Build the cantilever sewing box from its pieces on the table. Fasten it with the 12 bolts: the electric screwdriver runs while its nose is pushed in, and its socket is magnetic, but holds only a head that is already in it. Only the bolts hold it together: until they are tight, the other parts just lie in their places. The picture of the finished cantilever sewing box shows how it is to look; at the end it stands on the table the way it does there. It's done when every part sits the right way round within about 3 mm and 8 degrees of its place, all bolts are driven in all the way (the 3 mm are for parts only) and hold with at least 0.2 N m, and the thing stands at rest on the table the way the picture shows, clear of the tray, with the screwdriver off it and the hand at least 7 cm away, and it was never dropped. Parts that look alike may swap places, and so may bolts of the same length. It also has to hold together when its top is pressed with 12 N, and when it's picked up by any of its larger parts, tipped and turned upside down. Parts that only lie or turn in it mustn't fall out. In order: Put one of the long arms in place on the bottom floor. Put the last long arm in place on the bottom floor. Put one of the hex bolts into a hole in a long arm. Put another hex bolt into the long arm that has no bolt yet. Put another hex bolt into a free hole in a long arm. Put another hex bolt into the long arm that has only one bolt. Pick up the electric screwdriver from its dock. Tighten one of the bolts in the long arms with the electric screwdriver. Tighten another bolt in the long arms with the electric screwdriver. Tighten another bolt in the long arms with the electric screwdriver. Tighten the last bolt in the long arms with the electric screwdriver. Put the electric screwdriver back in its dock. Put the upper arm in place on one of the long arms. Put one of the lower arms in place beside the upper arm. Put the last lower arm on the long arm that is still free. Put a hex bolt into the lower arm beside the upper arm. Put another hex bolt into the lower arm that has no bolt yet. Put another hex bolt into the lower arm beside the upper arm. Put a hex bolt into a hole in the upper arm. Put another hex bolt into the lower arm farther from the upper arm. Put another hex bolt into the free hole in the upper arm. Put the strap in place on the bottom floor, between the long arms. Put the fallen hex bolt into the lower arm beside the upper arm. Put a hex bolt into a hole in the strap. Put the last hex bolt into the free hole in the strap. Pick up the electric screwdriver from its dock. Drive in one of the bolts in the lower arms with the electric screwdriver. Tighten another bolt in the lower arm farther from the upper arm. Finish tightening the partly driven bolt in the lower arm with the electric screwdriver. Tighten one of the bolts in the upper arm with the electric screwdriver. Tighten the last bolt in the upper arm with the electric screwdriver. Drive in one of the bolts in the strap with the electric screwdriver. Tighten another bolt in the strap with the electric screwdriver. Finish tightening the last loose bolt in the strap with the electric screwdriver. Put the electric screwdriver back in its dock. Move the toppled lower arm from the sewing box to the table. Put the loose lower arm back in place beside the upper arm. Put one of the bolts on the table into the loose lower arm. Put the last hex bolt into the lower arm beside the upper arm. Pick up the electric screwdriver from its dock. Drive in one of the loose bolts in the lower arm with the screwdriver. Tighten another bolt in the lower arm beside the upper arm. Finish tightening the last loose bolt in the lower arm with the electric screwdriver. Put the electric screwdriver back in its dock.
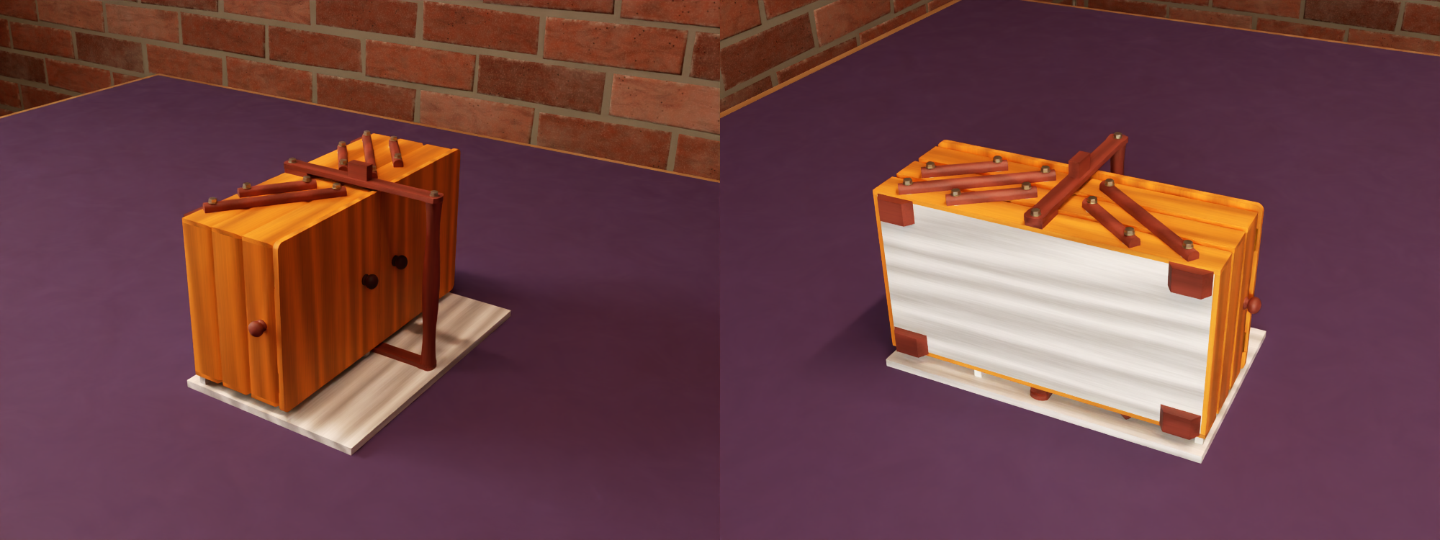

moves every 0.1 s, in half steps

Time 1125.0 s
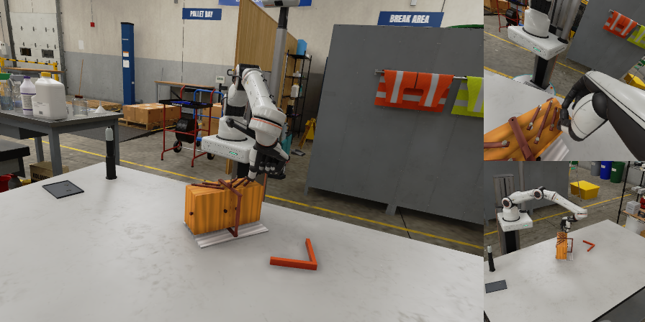C517 R519581478482597518545491589000t524555655i526576657m509562601r486558590l470557581e505498534

R472468505501520502500
R455476505503530503500
R450484508505536503500
R452488510505538503500
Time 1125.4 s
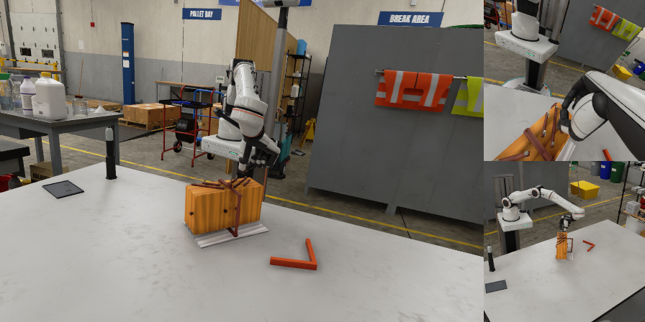C517 R511576479484596524562491578000t524555655i526576657m509562601r486558590l470557581e498494535

R454488509506536502500
R455488507504536501500
R457488507504536501500
R459488508504536499500
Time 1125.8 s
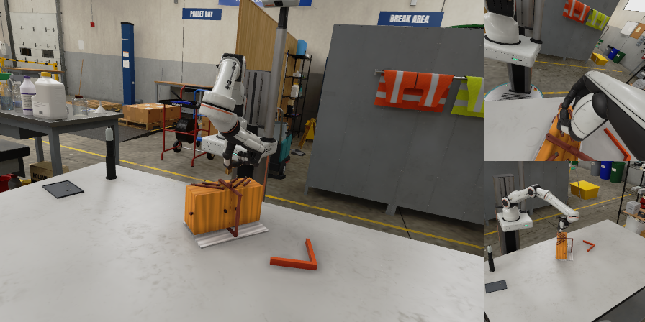C517 R502574481491595531581489557000t524555655i526576657m509562601r486558590l470557581e488490537

R461490506504536499500
R461492506504536499500
R463494507504538499500
R466494506505536497500
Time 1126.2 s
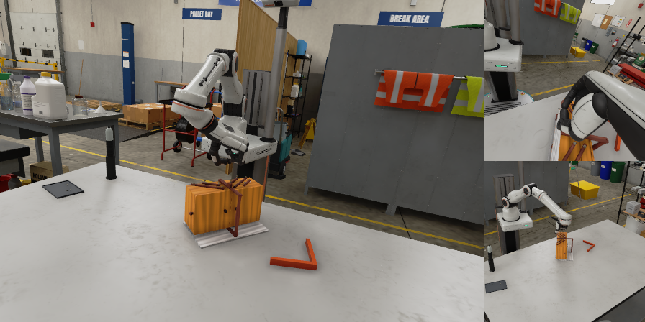C517 R494572482501593536594487531000t524555655i526576657m509562601r486558590l470557581e480486540

R466494504505536497500
R468494502505536497500
R469492500503536495500
R469494500502536494500
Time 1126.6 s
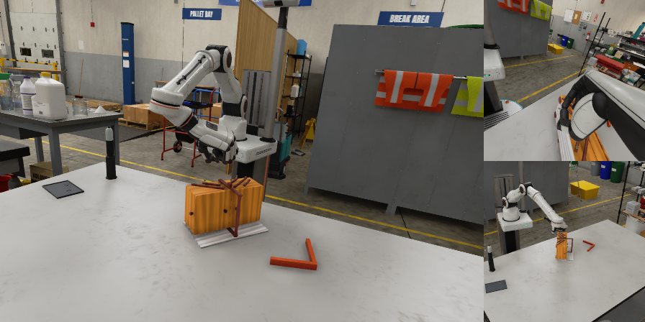C517 R488571482512592538598484507000t524555655i526576657m509562601r486558590l470557581e472483544

R469494498502536494500
R470494496502536494500
R469496492502536494500
R470496490500536494500
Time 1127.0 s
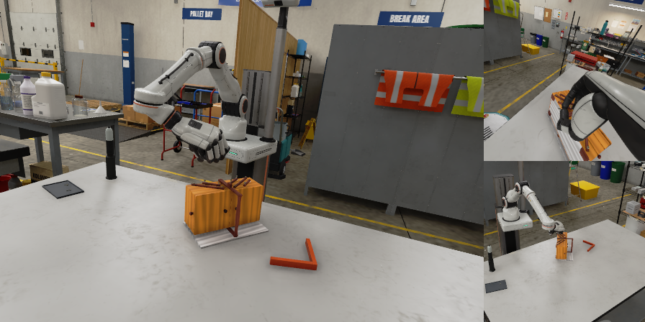C517 R482570480528590534595479476000t524555655i526576657m509562601r486558590l470557581e466479549

R468496488500538494500
R468496488500536492500
R469498486498536491500
R469498484498536493500
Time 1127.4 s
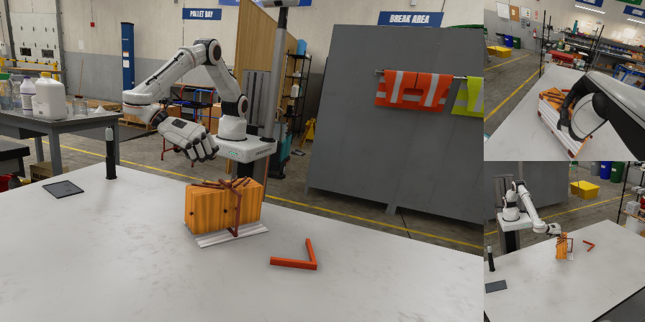C517 R476570475542587524583474450000t524555655i526576657m509562601r486558590l470557581e461477553

R467498483495536495500
R466498481495536495500
R462498480495536495500
R460500479493536494500
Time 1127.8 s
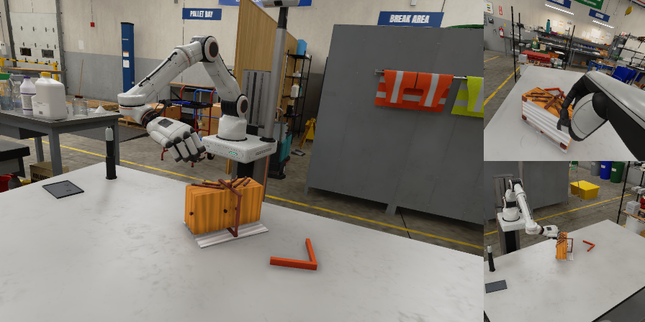C517 R468570470551585509565469430000t524555655i526576657m509562601r486558590l470557581e457474558

R458502477491536496500
R455502474490538497500
R453502473492536498500
R449504474492536498500
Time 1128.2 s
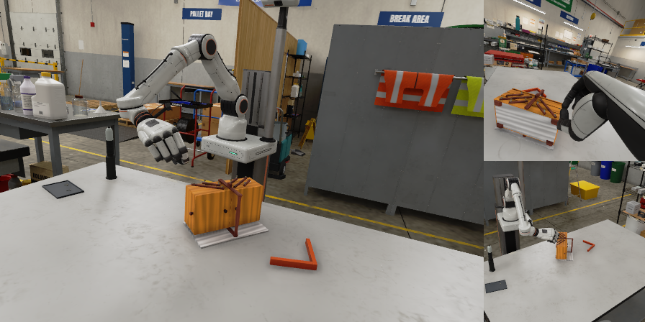C517 R458571463554583490542462417000t524555655i526576657m509562601r486558590l470557581e455472562

R445506473490536499500
R442506475489538501500
R440506476491538504500
R440508476490536506500
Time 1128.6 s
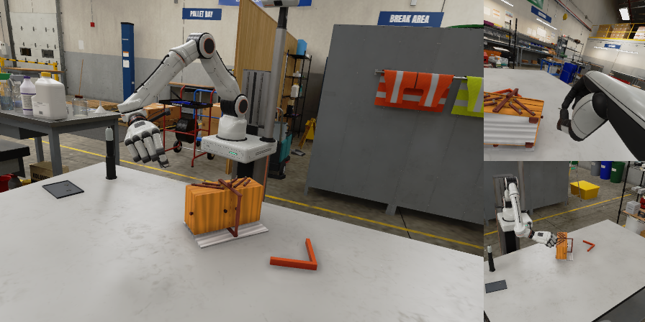C517 R445572455549582470517457412000t524555655i526576657m509562601r486558590l470557581e453471565

R438512478490536506500
R435514479492536508500
R432516482493536511500
R430518484493538511500
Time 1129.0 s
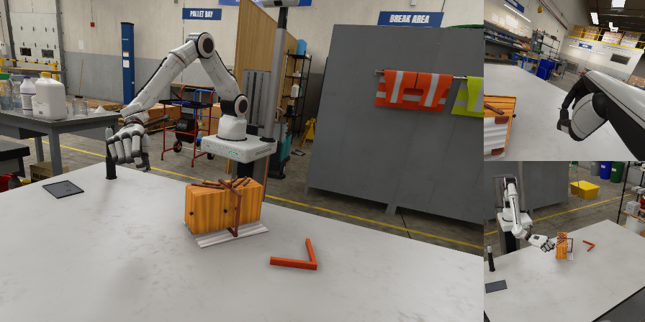C517 R431575450537581455498452412000t524555655i526576657m509562601r486558590l470557581e452471566

R429520488495538511500
R428522492499536512500
R427524496500536515500
R426526499500536515500
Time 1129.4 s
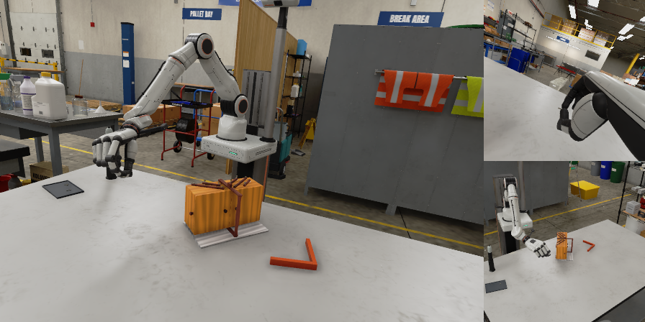C517 R412581447514583445476449417000t524555655i526576657m509562601r486558590l470557581e451472565

R425526501500536515500
R425526501503536513500
R426526506505538514500
R427524512507538512500
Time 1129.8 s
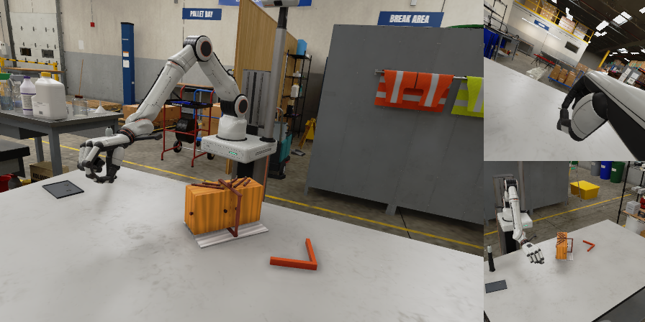C517 R393587448493584446458449425000t524555655i526576657m509562601r486558590l470557581e451474563

R428524514508538510500
R428522516508538510500
R429522521506538508500
R428520523507538506500
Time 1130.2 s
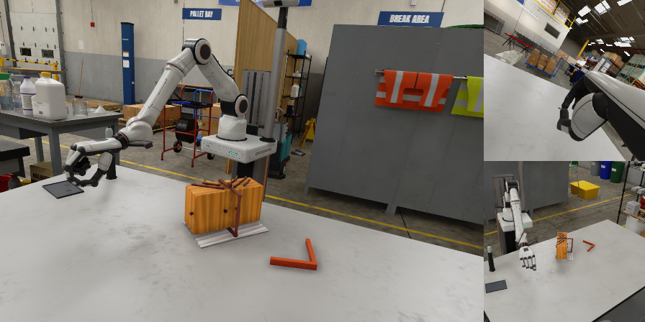C517 R378592452477586454444450434000t524556655i526576657m509562601r486558590l470557581e450478560

R427520527507538504500
R430516531506538502500
R434516539504538499500
R438514542504538499500
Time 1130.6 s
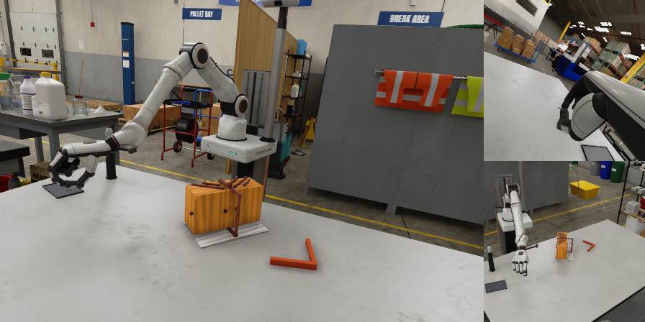C517 R360598460466588467425453453000t524556655i526575657m509562601r486558590l470557581e448482557

R439516546503540497500
R442516547502540494500
R446518550502538492500
R450516549500536492500
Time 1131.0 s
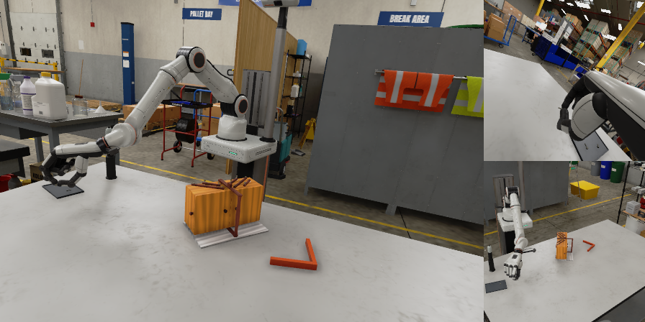C517 R347602471464591478412459476000t524556655i526575657m509562601r486558590l470557581e445486556

R454518552501536490500
R456516551499536489500
R457516553497536489500
R461518554497534487500
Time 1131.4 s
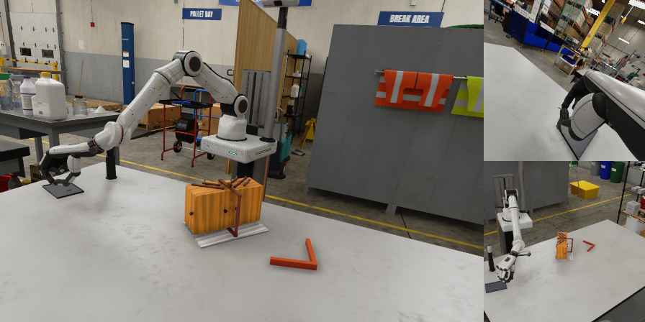C517 R337607483468593485405468501000t524556655i526575657m509562601r486558590l470557581e441491556

R466518553495534486500
R470518552493534486500
R472518551494534484500
R472518551494532484500
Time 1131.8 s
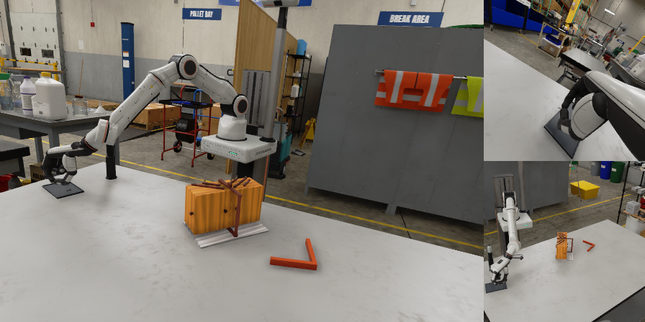C517 R331612494476596487406480527000t524556655i526575657m509562601r486558590l470557581e436495557

R473516549491532485500
R475516549489532485500
R475518549488530484500
R478518544488526484500
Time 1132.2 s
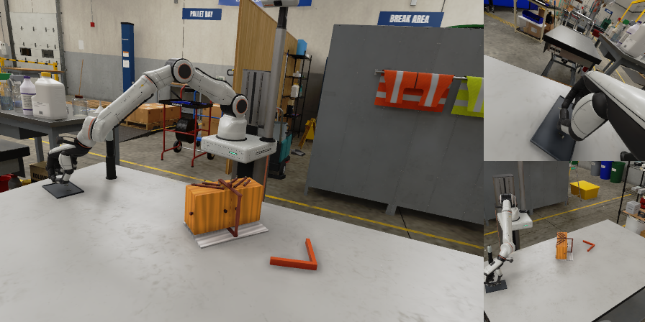C517 R325616505484597483414495550000t524556655i526575657m509562601r486558590l470557581e431499560

R485520535492520490500
R492518525495514495500
R499510512
hold
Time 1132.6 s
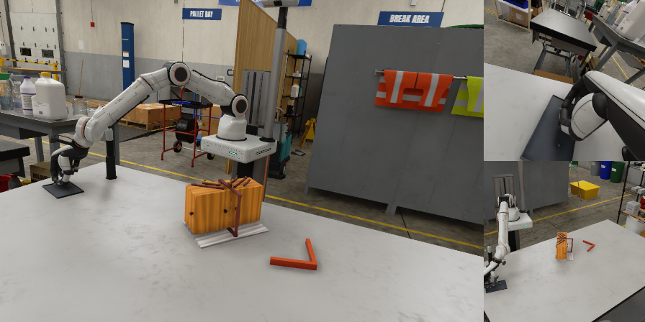C517 R323621510488597479420502559000t524556655i526575657m509562601r486558590l470557581e428502562

R500496500
hold
Rt501501499
hold
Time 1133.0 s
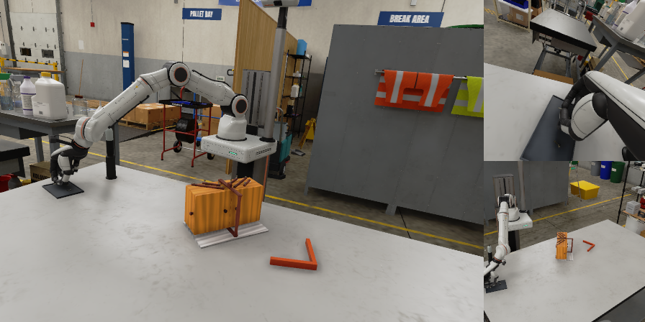C517 R323620510487597480420502559000t524556654i526575657m509562601r486558590l470557581e428502562

R501500502
R501504502t500501500
R502504501
R500502500
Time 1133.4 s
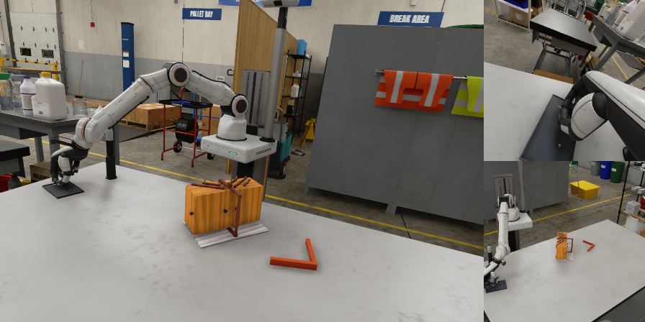C517 R323621510487597480420502559000t525556654i526575656m509562601r486558590l470557581e428502562

hold
R501500502
hold
hold
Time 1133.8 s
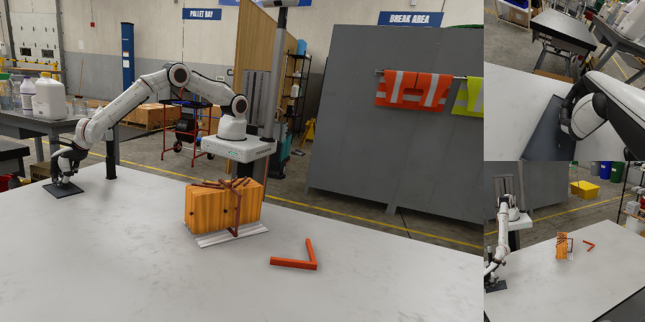C517 R323622510487597480420502559000t525556654i526575656m509562601r486558590l470557581e428503561

hold
hold
Rt500499500i500501500m500500501r500500501l500499501
Rt500497500i500504500m500500503r500500503l500500502
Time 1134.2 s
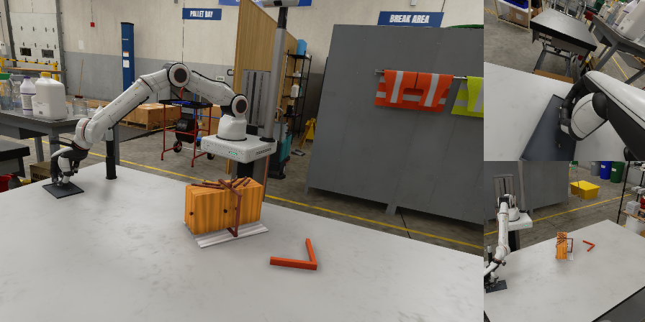C517 R323622510487597480419502559000t525556654i526575656m509562601r486558590l470556581e428503561

Rt499496500i499506500l500500503
Rt500497500m500500504r500500503l500500502
Rr500499502l500499502
R502496501
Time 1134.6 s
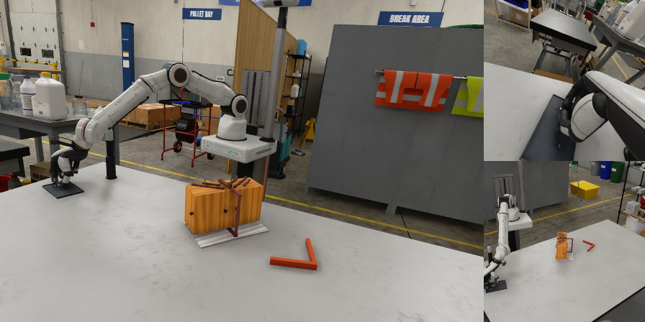C517 R323622510487597480419502559000t524553654i526581656m509562605r486558593l470556584e428503561

R502492501
R503488503i500499500
R508486508
R511486515
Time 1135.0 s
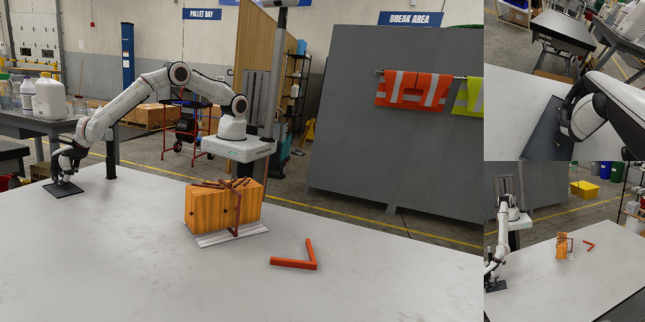C517 R323620510487597480419502559000t524552654i526581657m509562606r486557594l470555585e428501562

R514490518
R514494516
R510498511
hold
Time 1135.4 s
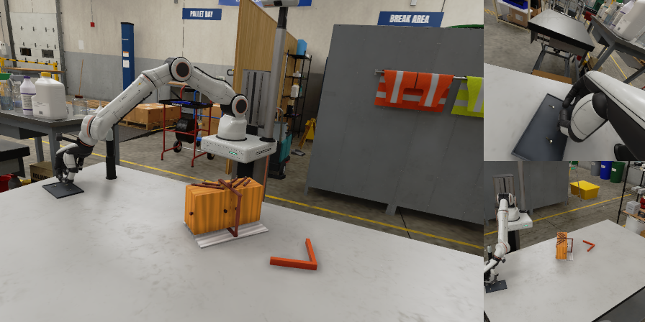C517 R326619514487597480419502559000t524552654i526580657m509562606r486557594l470555585e429497563

hold
hold
hold
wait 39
R499498496500506500500
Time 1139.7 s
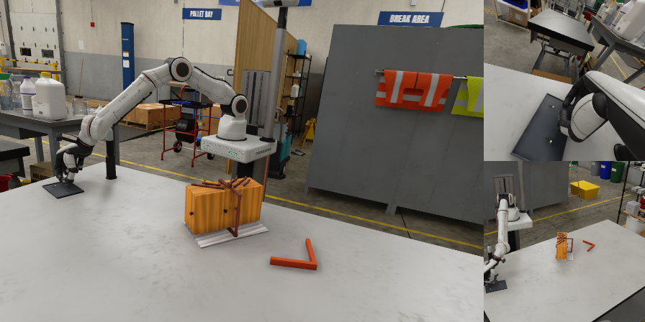C517 R326619514487597480420502560000t524552654i526580657m509562606r486557594l470555585e429497563

R493498486500514500500
R494498484500514500500
R498500491
hold
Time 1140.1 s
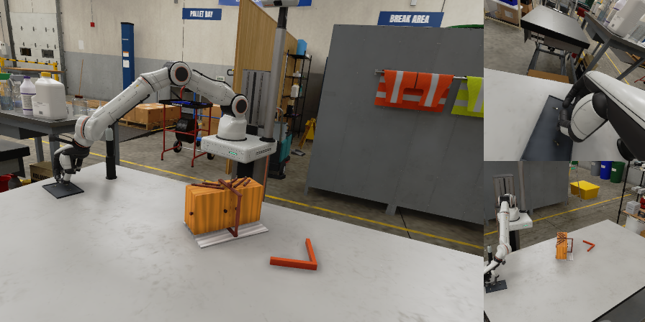C517 R324619511486597481425502566000t525552654i526580657m509562606r486557594l470555585e429501561

R502498501
hold
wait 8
R497498495503502505500
R491500485508504510500
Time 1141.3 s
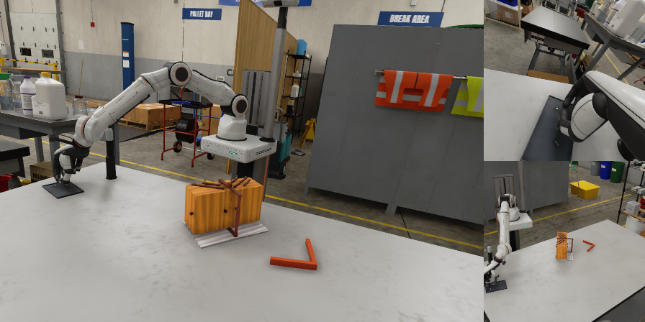C517 R324619511485597481425501566000t524552654i526580657m509562606r486557594l470555585e429502560

R490506481510504511500
R491512485508504508500
R494512490504502507500
R499508498
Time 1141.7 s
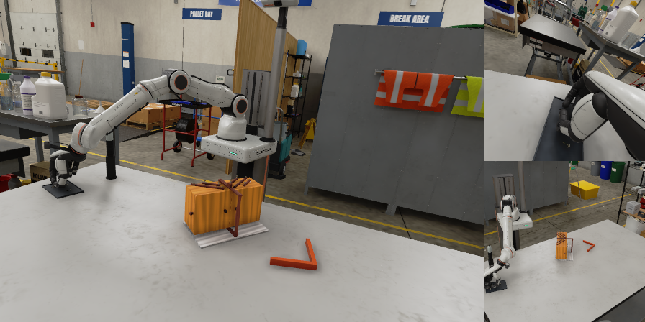C517 R322621508478597488427492568000t525552654i526580657m509562606r486557594l470555585e429510556

R502504501
hold
hold
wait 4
R499500502
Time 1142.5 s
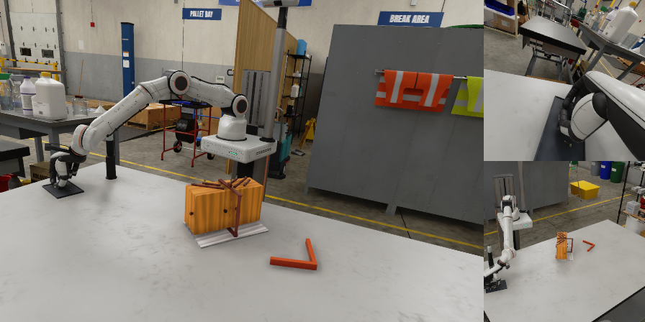C517 R322622508477597488427491567000t525552654i526580657m509562606r486557594l470555585e429510556

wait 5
Rt500501501
hold
R501498502t499500501
Rt499500501
R501500502
hold
Rt499499500
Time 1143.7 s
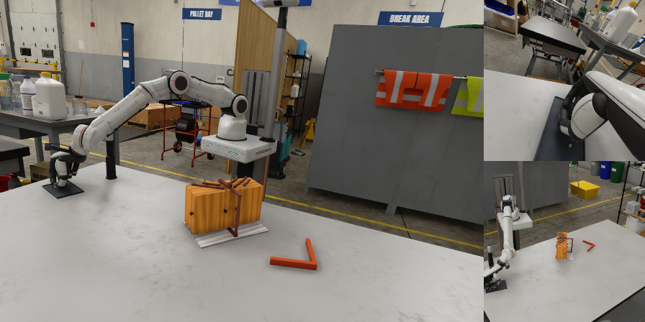C517 R321622508478597488427492568000t525553654i526580657m509562606r486557594l470555585e429510556

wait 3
Rt499500501i500499500
Rt500504500i501495500
hold
Rt500504500i501495500
Rt500499500i500499500
